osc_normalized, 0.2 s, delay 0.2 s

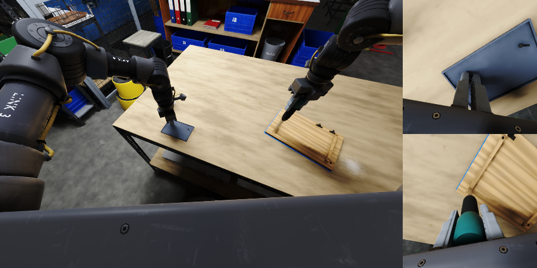R 485 -392 182, 1 0 -100, 3 -100 0, 36. L 555 129 20, 0 0 -100, -94 -33 0, 6. Base. Camera 119 -3 576, 54 -3 -84, -5 -100 0

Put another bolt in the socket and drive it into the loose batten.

[-0.001, 0.000, -0.002, 0.000, 0.000, 0.000, 0.99, -0.002, -0.003, -0.003, 0.000, 0.000, 0.000, 0.64, 0.000, 0.000, 0.000]
